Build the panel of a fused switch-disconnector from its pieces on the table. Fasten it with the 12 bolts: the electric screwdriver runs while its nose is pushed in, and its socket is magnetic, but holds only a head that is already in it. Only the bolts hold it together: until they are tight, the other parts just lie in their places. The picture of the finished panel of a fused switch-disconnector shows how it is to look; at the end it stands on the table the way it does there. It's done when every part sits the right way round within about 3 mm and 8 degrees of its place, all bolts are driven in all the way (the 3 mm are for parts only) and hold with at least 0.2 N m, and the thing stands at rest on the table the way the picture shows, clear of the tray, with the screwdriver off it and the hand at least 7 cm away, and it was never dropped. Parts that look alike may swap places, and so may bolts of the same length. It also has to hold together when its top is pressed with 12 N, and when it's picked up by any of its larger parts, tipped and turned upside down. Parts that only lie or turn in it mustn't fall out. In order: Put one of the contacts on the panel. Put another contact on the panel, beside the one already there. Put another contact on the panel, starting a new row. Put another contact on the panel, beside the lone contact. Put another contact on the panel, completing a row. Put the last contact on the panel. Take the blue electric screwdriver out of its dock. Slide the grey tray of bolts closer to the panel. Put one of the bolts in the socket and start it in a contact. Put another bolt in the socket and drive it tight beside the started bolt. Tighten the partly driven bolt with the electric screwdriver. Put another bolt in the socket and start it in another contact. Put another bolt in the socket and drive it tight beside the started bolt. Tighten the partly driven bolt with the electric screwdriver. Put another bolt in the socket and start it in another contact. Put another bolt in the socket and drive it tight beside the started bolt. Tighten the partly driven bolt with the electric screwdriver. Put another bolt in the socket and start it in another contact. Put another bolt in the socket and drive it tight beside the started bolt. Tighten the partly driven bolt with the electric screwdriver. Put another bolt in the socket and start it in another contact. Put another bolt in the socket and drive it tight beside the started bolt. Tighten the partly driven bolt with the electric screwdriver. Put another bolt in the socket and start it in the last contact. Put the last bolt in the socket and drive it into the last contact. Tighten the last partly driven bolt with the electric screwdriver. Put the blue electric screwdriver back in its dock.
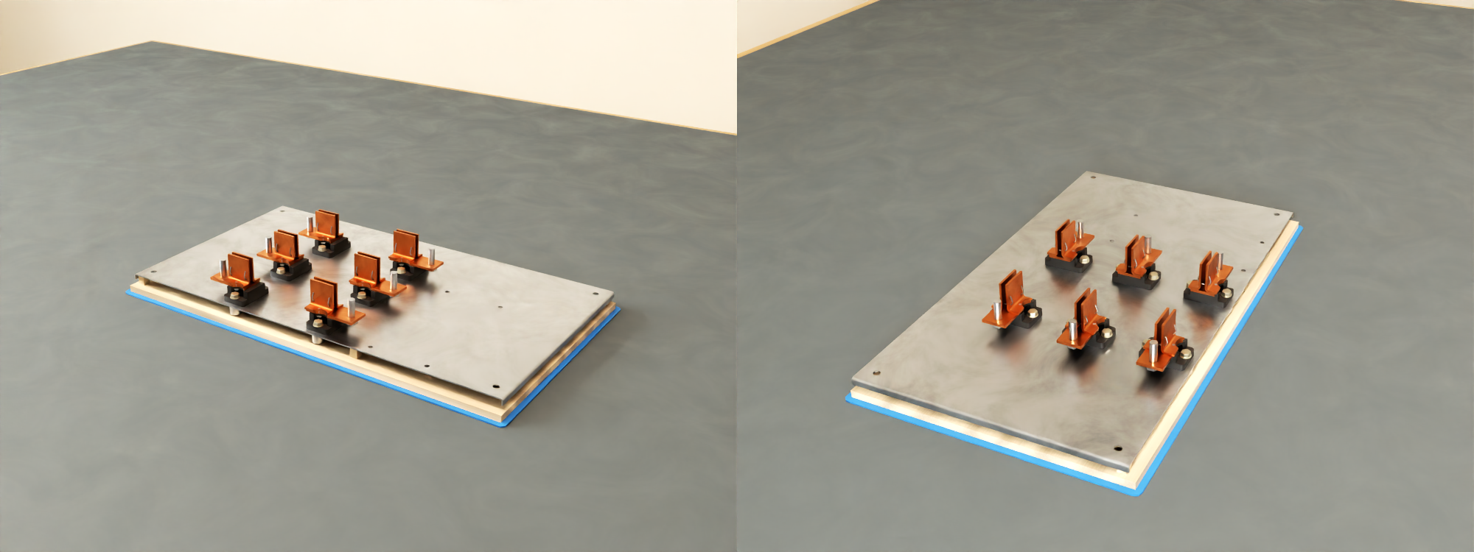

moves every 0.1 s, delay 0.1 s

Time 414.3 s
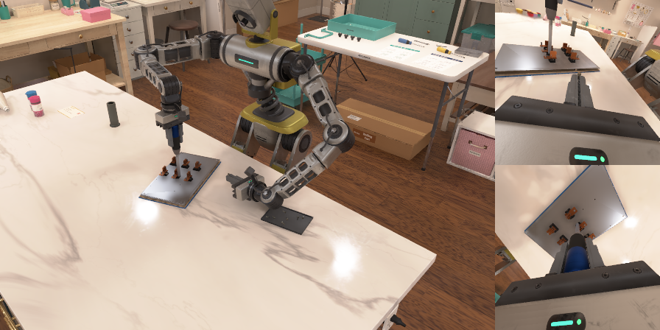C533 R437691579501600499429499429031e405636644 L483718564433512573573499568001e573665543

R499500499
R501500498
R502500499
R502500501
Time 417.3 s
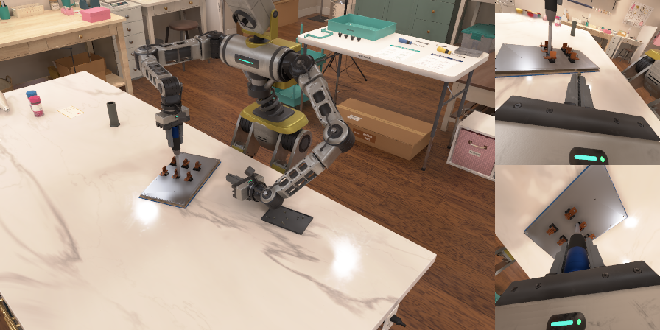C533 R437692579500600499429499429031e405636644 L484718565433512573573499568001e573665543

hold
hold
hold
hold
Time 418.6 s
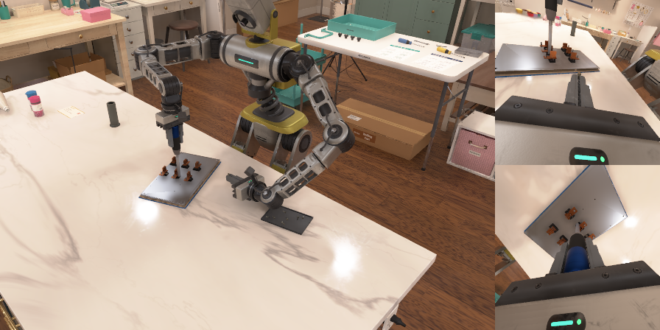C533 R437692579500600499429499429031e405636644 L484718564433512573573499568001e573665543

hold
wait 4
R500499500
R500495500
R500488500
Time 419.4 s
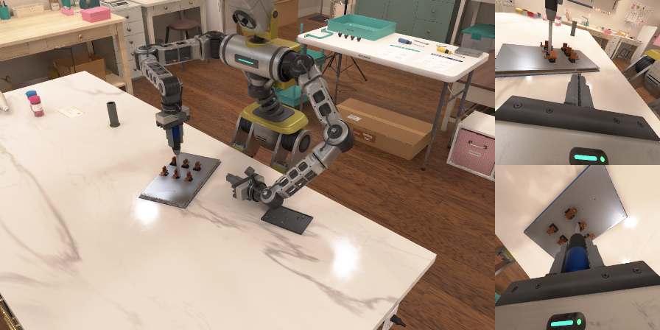C533 R437692579500600499429499429031e405636644 L483718564433512573573499568001e573665543

R501477500500499499500
R506471498500494500500
R516468493500482500500
R526470490500472500500e513482482
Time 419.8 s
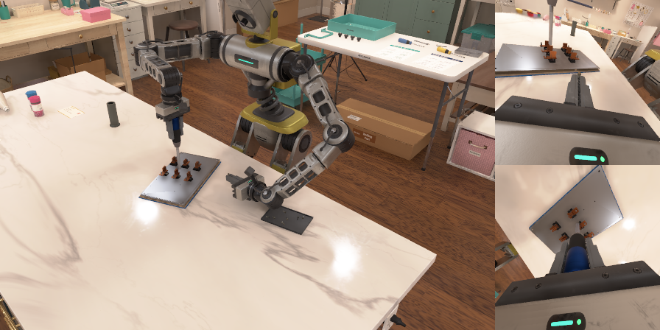C533 R439682578501600499435500424031e405632644 L483718565433512573573499568001e573665543

R530475489500466500500 Le499498499
R531481489500464500500
R532486487500463500500
R533490487500463500500
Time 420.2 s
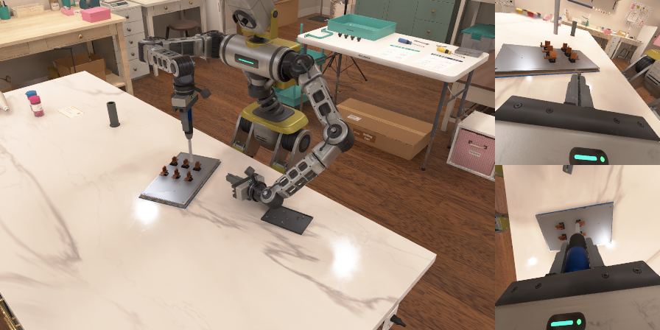C533 R452672574501600500480500402031e412626636 L483718564433512573573499568001e573664543

R533492487500463500500
R532494487500463500500
R532497488500464500500
R532501488500464499500
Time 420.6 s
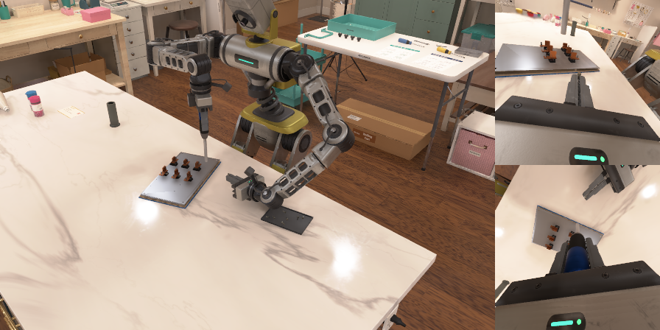C533 R466670568501600501534501406031e421624626 L483718564433512573573499568001e573664543

R532505488500463499500
R530508488500465500500
R525511489499471500500
R518513492499479499500
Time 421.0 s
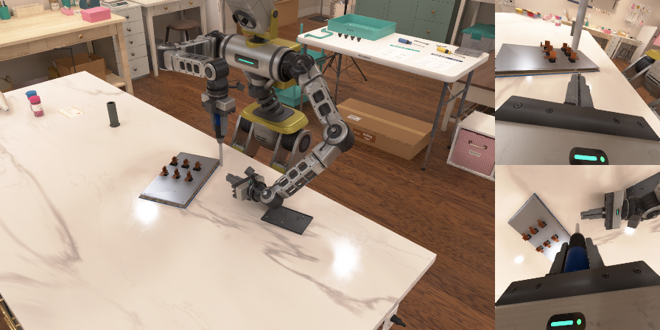C533 R479672563500600502577501436031e432626618 L484718564433512573573499568001e573664543

R509512497500490499500
R503509500500497500500
R500505501
hold
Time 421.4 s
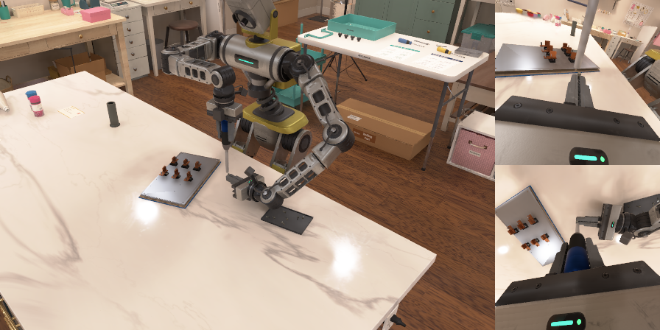C533 R483677562501600501585500447031e435628616 L483718564433512573573499568001e573664543

R499499500
hold
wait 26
R501500502
R501502504
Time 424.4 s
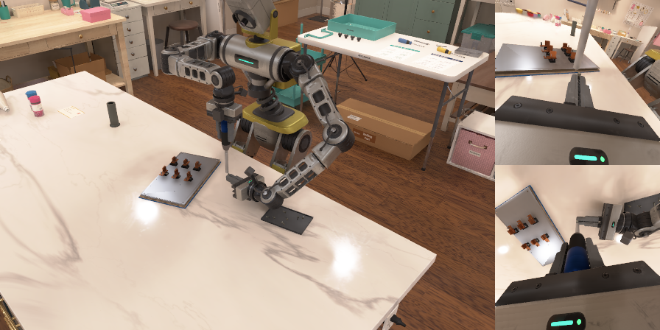C533 R483677562501600501585500447031e435629616 L484718564433512573573499568001e573664543

R501503505
R501502504
R501502503
R500502502
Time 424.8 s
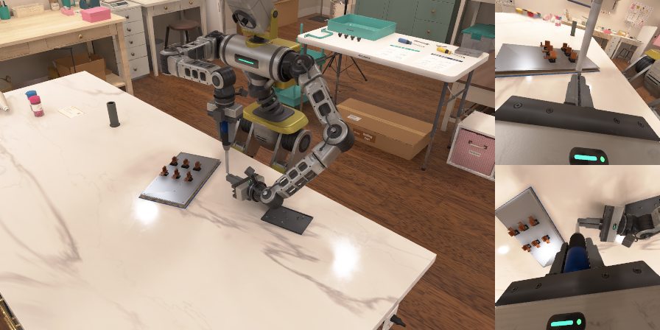C533 R483679564501600501585500447031e434629617 L483718564433512573573499568001e573664543

R500502501
hold
R501500500
R502500499
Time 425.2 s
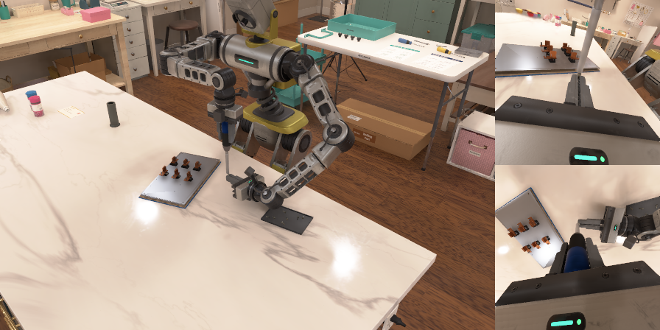C533 R483680564501600501585500447031e434630617 L484718564433513573573499568001e573664543

R502501498
R502501498
L500500500498500499500
L500500500496500497500
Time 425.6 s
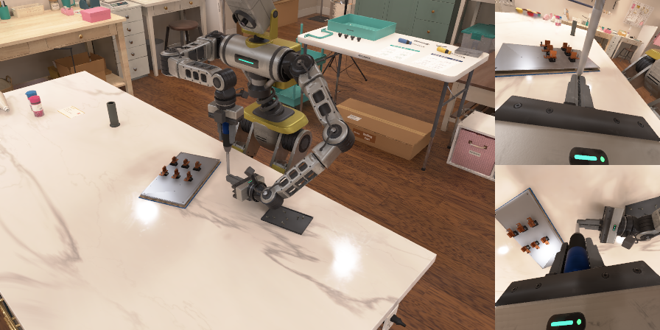C533 R484680564501600501585500447031e435630616 L484718564433513573573499568001e573664543

R500499501500514500500 L501500499494500495500
R500499501500536500500 L501500499493500494500
R499499501500549500500 L501500499495500495500
R499499501500553500500
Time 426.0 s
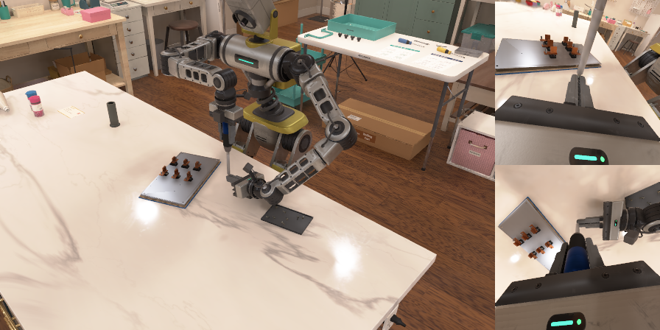C533 R484680564501600501569500428031e435630616 L484718564434523571573500568001e574661542

R500500501500554500500
R500499501500554500500
R500499501500554500500
R500500501501554500500
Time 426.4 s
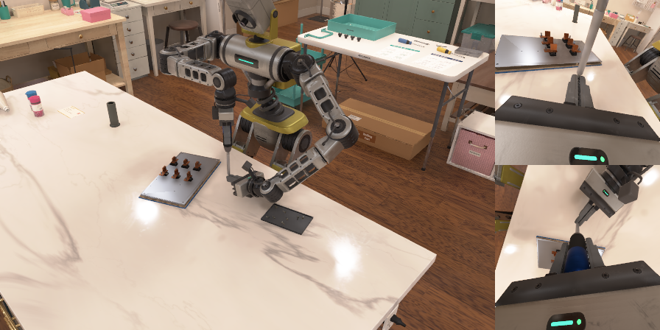C533 R484680564501600500497500400031e434629617 L484718564434526571573499568001e575660541

R501501501500554500500
R501500501500554500500
R501500500500537500500
R501500500501511500500
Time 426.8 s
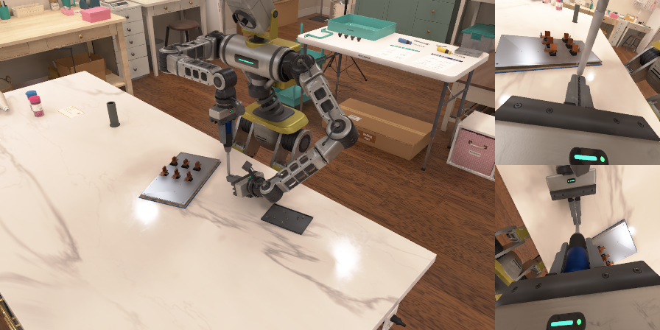C533 R484680564501600498426500432031e433628617 L484718564434526571573499568002e575660541

R501500500500494500500
R501500500500489499500
R501500500500490499500
R501500500500493499500
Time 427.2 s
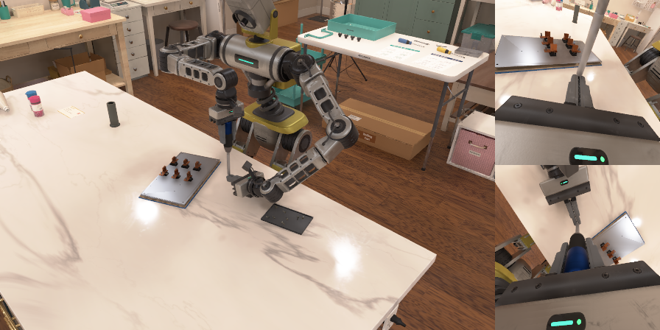C533 R484680564501600498424499435031e434628617 L484718564434526571573499568001e575660541

R501500500500496499500
hold
hold
hold
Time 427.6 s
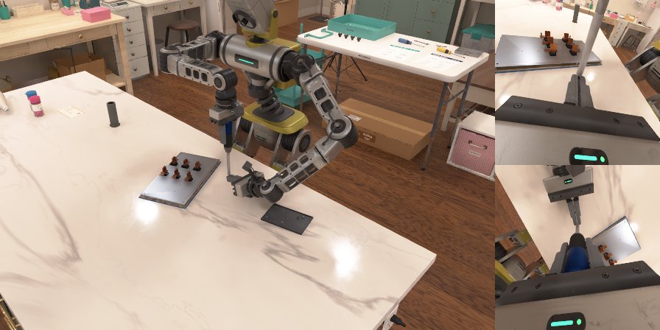C533 R484681564501600499429500430031e434628617 L484718564435526571573499568001e575660541

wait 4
L499499500500500500515
L499499500500500500509
L500500500
hold
hold
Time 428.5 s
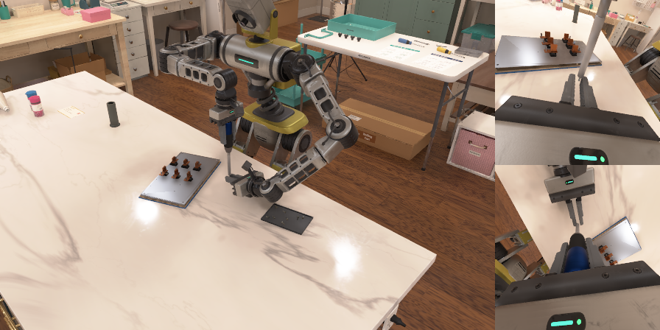C533 R484681564502600499429500430031e433628617 L484718564435526571574500568011e575660541

hold
hold
hold
hold
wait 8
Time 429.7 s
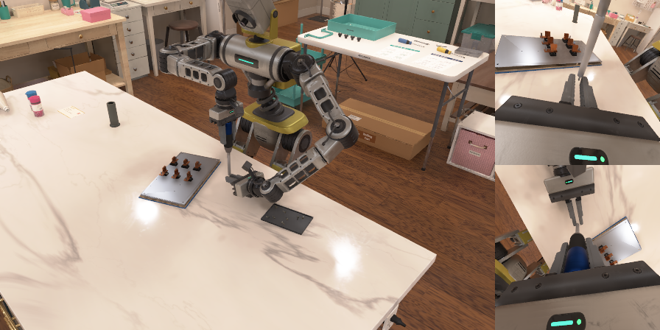C533 R484681564502600499429500430031e433628617 L484718564435526571573499568010e575660541

R500499500
hold
hold
hold
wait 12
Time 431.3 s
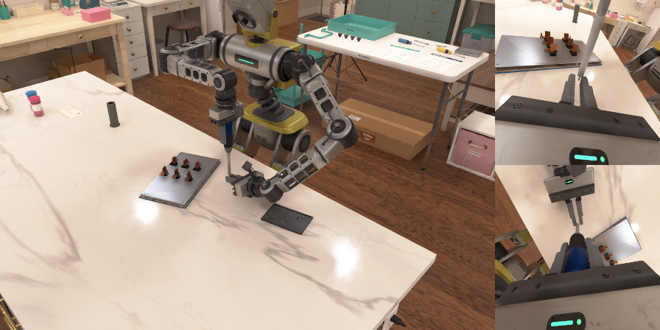C533 R484681564502600499429500430031e433628617 L484718564435526571573499568010e575660541

hold
hold
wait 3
R500498500 L501500499
R500494500 L504499495
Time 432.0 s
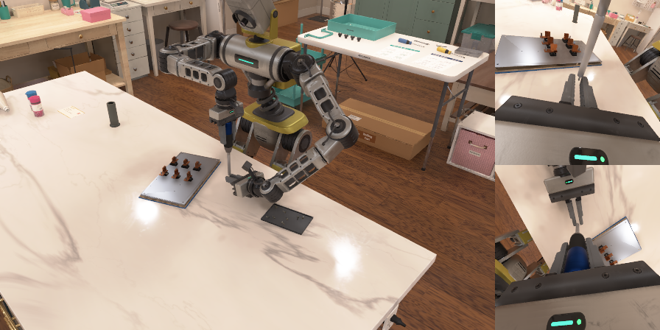C533 R484681564502600499429500430031e433628617 L484718564435526571573499568010e575660541

R498489500 L510499490498501500500
R488488504 L522502482489506498500
R475490508 L532505475480512496503
R464495512 L540506471472516493500
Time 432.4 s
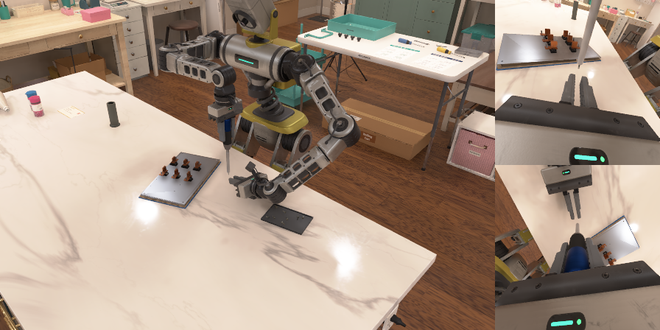C533 R482677565502600499429500430031e432626618 L489718560437531571576503565010e577657541

R457501514 L544507469467519492495e515471499
R454503516 L545508467466520492500
R454503517 L545507466466521492500
R455504518 L546505465465521492500
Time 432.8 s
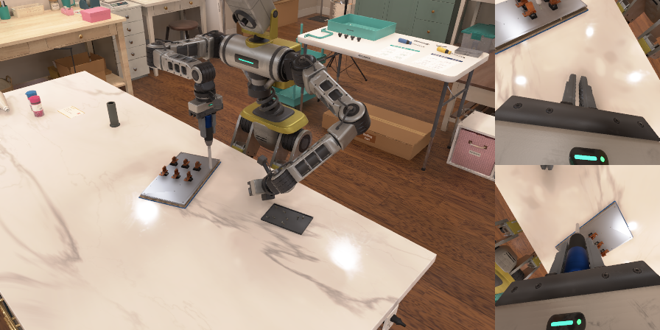C533 R465677570502600498429500430031e419627628 L507721547461568562591518538008e583646541

R456505518 L546503464465521492500
R455504518 L546502464465521491500
R455503516 L546503463466520492500
R459506514 L541504466468518493500
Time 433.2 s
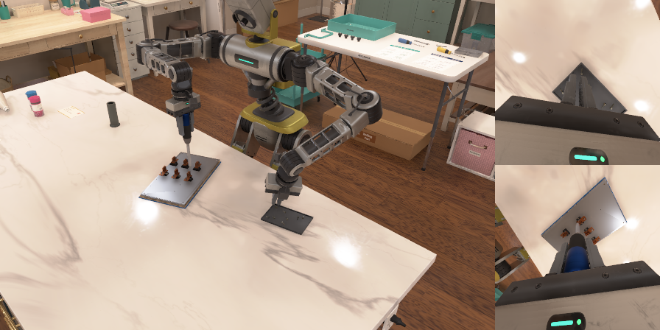C533 R445679577502600498429500430031e408629640 L527723532486595527599515499008e593640546

R466510510 L533506472473516494500
R480513504500500501500 L520509483483510496500
R493513500 L510512493493504498500
R500508499 L504508498498501499500
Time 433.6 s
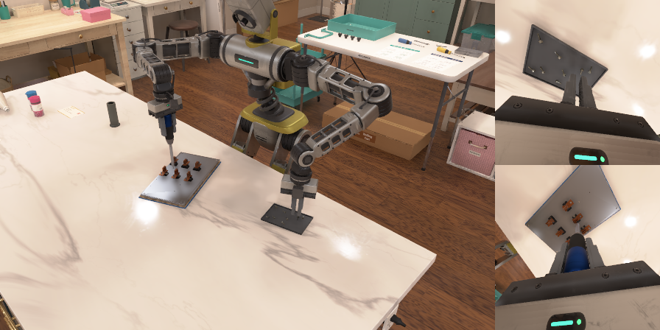C533 R431683582501600499429500430031e402631649 L541725520497600492597501474008e601638552

L501503500
R500499500
hold
hold
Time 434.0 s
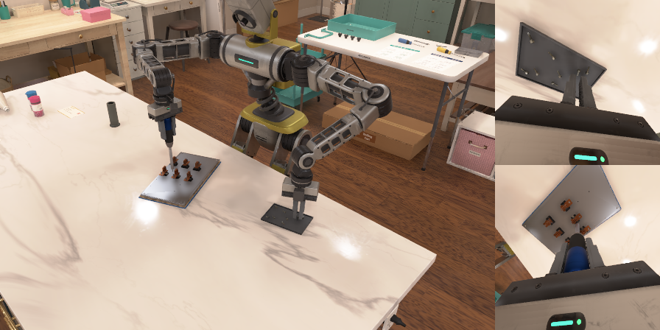C533 R431686581501600499429500429031e402632649 L542727520497599490596500473008e601638552

hold
hold
hold
hold
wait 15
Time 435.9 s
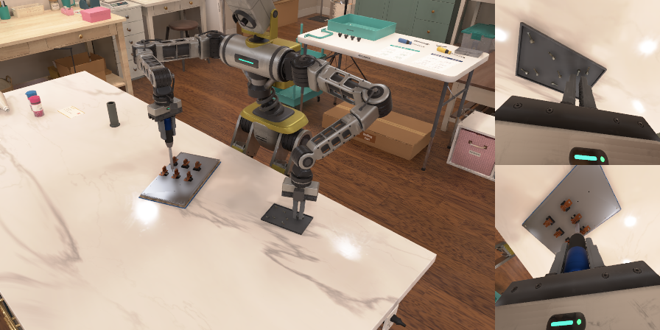C533 R431686581501600499429500430031e402632649 L542727520497599490596500473008e601638552

hold
hold
hold
hold
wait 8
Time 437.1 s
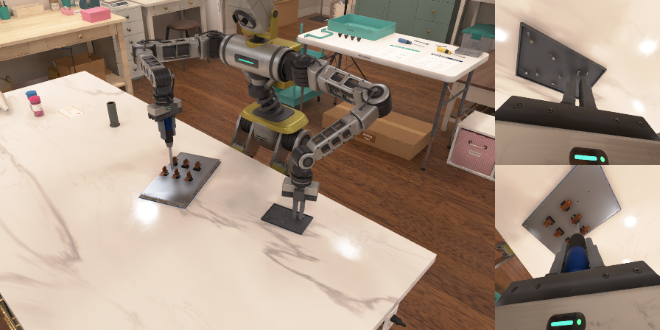C533 R431686581501600499429500430031e402632649 L542727520497599490596500473008e601638552

hold
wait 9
R500500500 L500503500
R501502499 L499506499
R501504500 L499506499500499500500
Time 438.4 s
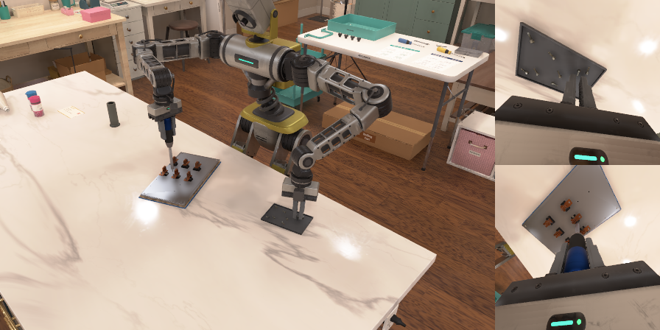C533 R431686581501600499429500430031e402632649 L542728520497599490596500473008e601638552

R500505500 L499505500
R500504501 L500503500
R500503501 L500502500
R500503500 L500502500
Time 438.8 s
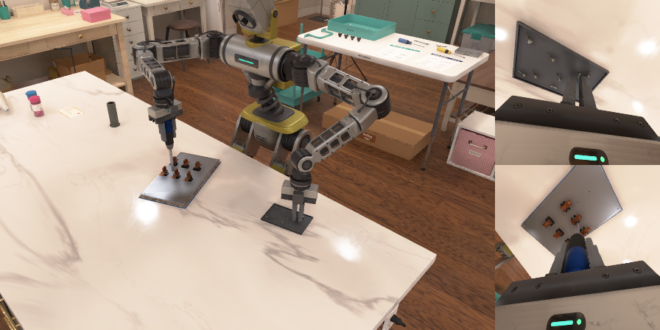C533 R431688581501600499429500430031e402633649 L542730520497599490597500474008e600639551

R500503500 L500502500
R501502499
R501502499 L500502499
hold
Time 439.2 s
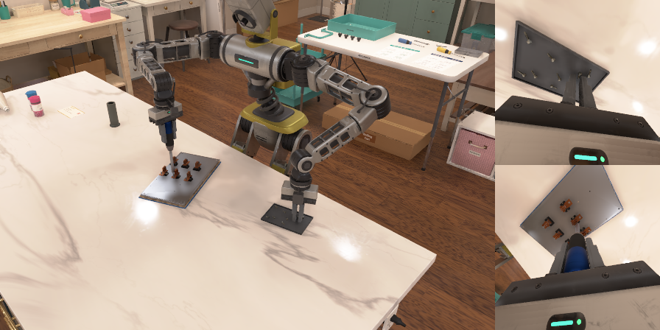C533 R431689581501600499429500430031e402634649 L542730520497599490597500474008e600639551

R501501500
hold
R500500501
R498500500
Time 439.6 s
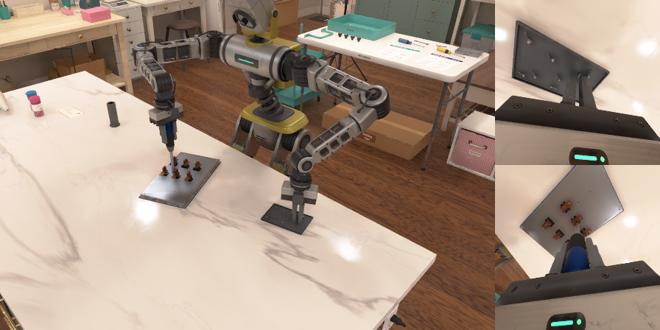C533 R431690581501600498429499430031e403634648 L542730520498600490597500474008e599639551

R497500499
R499500498
R502501498
R503501499
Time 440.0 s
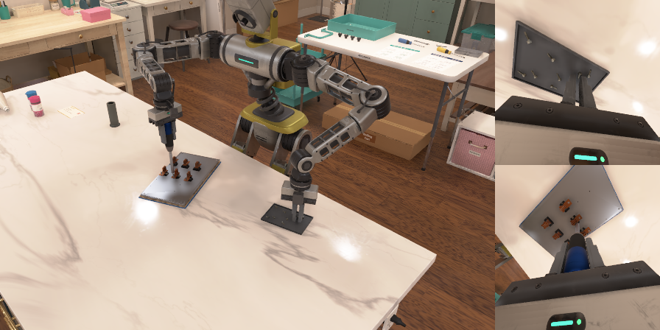C533 R430690581501600499429500430031e403634649 L542730520498600490597500474008e599639551

R502500501
R500499501
R498499500
hold
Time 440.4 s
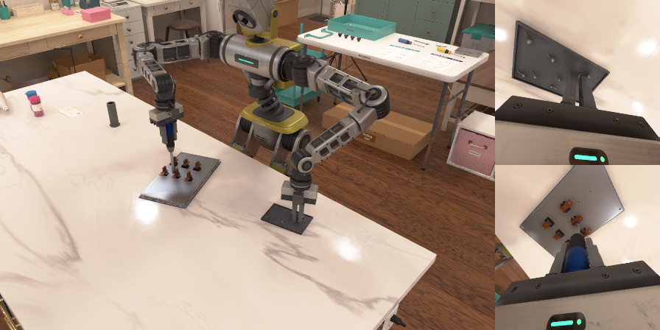C533 R431690581501600499429499430031e403635648 L542730520498600490597500474008e599639551

R500500499
hold
R500501500
hold
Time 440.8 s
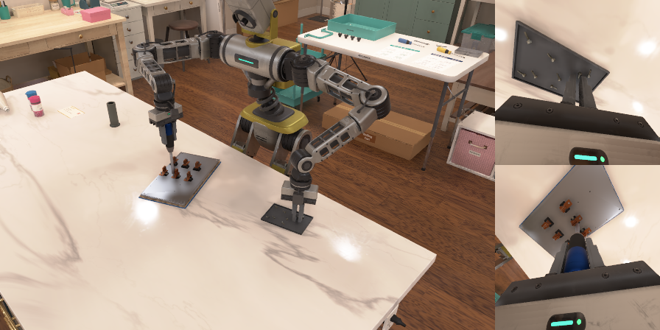C533 R431691581501600498429500430031e403635648 L542730520498600490597500474008e599639551

hold
hold
hold
hold
